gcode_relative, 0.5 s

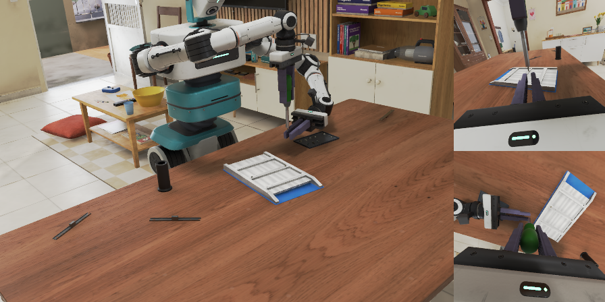R 420 70 224, 0 0 -100, 21 -98 0, 35. L 418 80 86, 20 -97 -11, -98 -21 1, 11. Base. Camera 1553 -1097 722, -73 57 -39, 64 77 -7

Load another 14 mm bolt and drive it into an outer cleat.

T1 G91 G1 X11.9 Y-20.5 Z-3.5 A0.0 B0.0 C0.0 S0.0
T2 G91 G1 X8.8 Y-2.0 Z1.1 A2.2 B0.2 C0.0 S13.7
